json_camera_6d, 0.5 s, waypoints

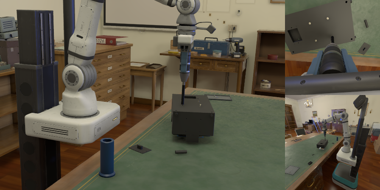R 152 -98 1270, -3 97 24, -22 23 -95, 37. Base. Camera 461, 3 -97 -24
{"arm": {"position": [0.152, -0.098, 1.270], "rotation": [0.976, 0.084, -0.202, -0.216, 0.231, -0.949], "gripper": 0.037}, "base": [0.000, 0.000, 0.000]}

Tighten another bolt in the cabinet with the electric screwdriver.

{"arm": {"position": [0.152, -0.094, 1.270], "rotation": [0.976, 0.086, -0.201, -0.216, 0.227, -0.950], "gripper": 0.000}, "base": [0.000, 0.000, 0.000]}
